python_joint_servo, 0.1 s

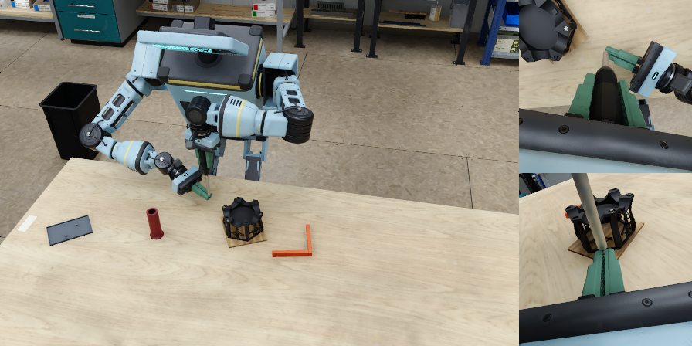R joints 76 38 -88 121 -13 -21 -116, 416 51 835, 42 88 -24, 90 -43 0, 2. L joints 126 24 -83 111 -80 97 -111, 420 60 991, -1 0 -100, -33 -95 0, 28. Torso joints 384. Base. Camera 1744 590 2098, -75 -19 -64, -23 97 -3
right.servo_j([1.319, 0.661, -1.539, 2.111, -0.219, -0.375, -2.030])
right.gripper.move(0.002)
left.servo_j([2.193, 0.427, -1.447, 1.945, -1.401, 1.693, -1.938])
left.gripper.move(0.028)
torso.move(0.384)
base.move(0.000, 0.000, 0.000)

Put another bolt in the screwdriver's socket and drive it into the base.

right.servo_j([1.321, 0.664, -1.535, 2.119, -0.219, -0.375, -2.030])
right.gripper.move(0.000)
left.servo_j([2.174, 0.429, -1.418, 1.946, -1.415, 1.722, -2.418])
left.gripper.move(0.000)
torso.move(0.382)
